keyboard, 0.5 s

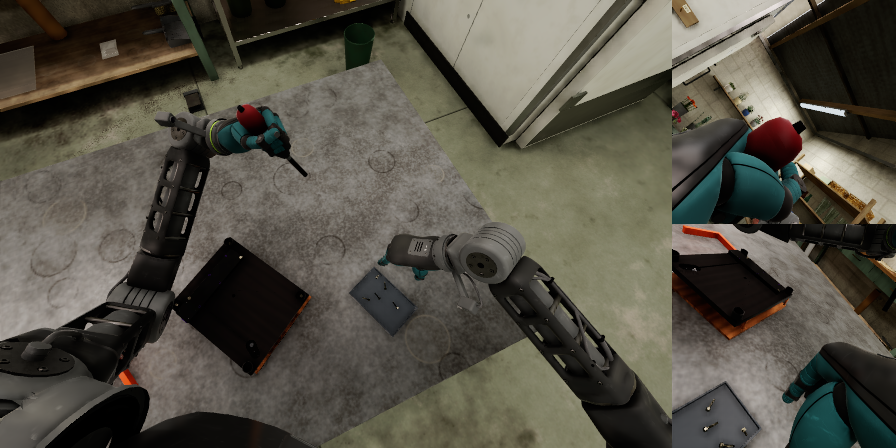R 138 610 133, 3 100 -4, -92 4 39, 49, tips 15 2 126, 16 88 128, 6 44 72, -10 41 64. L -90 368 260, 56 -17 -81, -75 31 -59, 0, tips 35 -64 103, 20 -39 67, 6 -38 67, -10 -35 61. Base. Camera 735, 0 93 36, 100 0 0

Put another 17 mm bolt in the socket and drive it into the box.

R> f43 s1 x6 thumb 0 -3 0 index 0 4 0 middle 0 0 -5 ring 0 1 -5
